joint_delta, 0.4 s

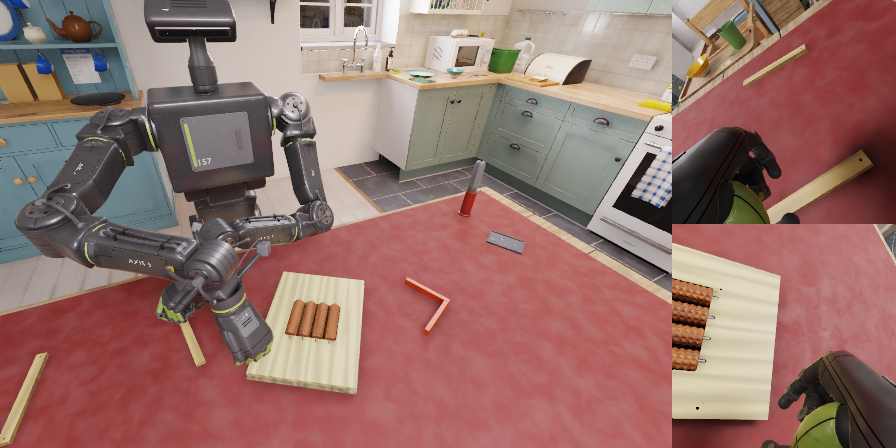R joints 80 20 -86 73 76 -75 25, 540 -62 111, -36 -18 -92, 79 46 -40, 19, tips 15 23 124, 15 71 126, 6 44 74, -10 40 66, -22 39 59. L joints 42 -1 -63 93 44 -74 -6, 369 -169 62, -1 0 -100, -20 98 1, 21, tips 17 -22 107, 17 -72 108, 7 -44 74, -10 -40 66, -21 -39 59. Torso joints 401. Base. Camera 944 -78 681, -72 37 -58, 43 90 3

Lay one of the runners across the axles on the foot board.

R500500500500500500500499t500500500i500500500m500500500r500500500l500500500 L493500496492494514494501t500500500i500500500m500500500r500500500l500500500
